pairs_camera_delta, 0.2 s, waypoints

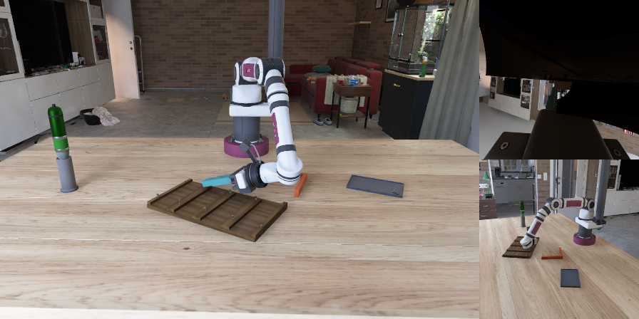R -86 63 937, -84 16 52, -47 29 -83, 6. Camera 410, 0 -94 -34

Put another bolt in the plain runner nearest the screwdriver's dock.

position x=+0 y=+0 z=+0 grip=-3
